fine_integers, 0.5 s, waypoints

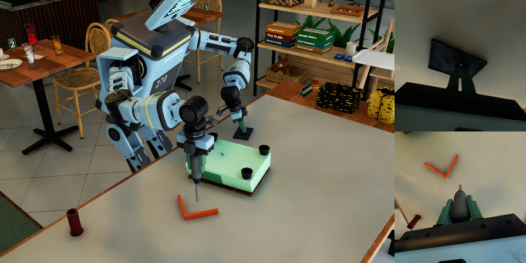R 539 -570 284, 0 0 -100, 100 -8 0, 32. L 445 147 19, 32 10 -94, -29 96 0, 8. Base. Camera 1046 -1544 1060, -39 77 -51, 90 44 -4
53946,-56981,28388,23067,21311,21,3202,44451,14661,1924,-4049,27696,729,786,0,0,0

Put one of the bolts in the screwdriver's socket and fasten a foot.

53933,-56963,28488,23072,21313,24,0,44431,14603,1769,-4047,27694,726,893,-16,2,-4
